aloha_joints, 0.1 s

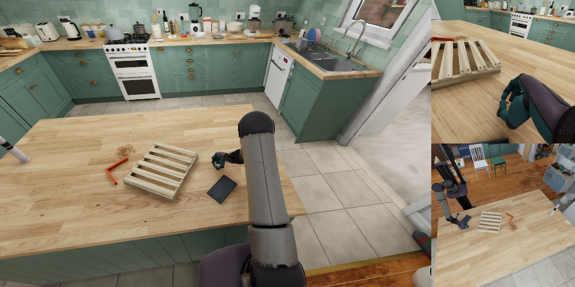R joints 3 61 -8 91 -84 -47 82, 603 76 31, -13 50 -86, 95 32 5, 0, tips 18 38 106, 19 53 108, 6 44 69, -10 41 62, -21 39 56. Torso joints 680. Base. Camera 24 143 808, 70 -9 -71, -13 -99 0
[0.055, 1.070, -0.144, 1.586, -1.468, -0.817, 1.433, 0.00, 0.018, 0.038, 0.106, 0.019, 0.053, 0.108, 0.006, 0.044, 0.069, -0.010, 0.041, 0.062, -0.021, 0.039, 0.056, 0.680, 0.000, 0.000, 0.000]

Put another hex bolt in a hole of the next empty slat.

[0.040, 1.022, -0.046, 1.776, -1.007, -0.735, 1.277, 0.00, 0.018, 0.039, 0.105, 0.019, 0.052, 0.107, 0.006, 0.044, 0.070, -0.010, 0.041, 0.061, -0.021, 0.039, 0.057, 0.680, 0.000, 0.000, 0.000]
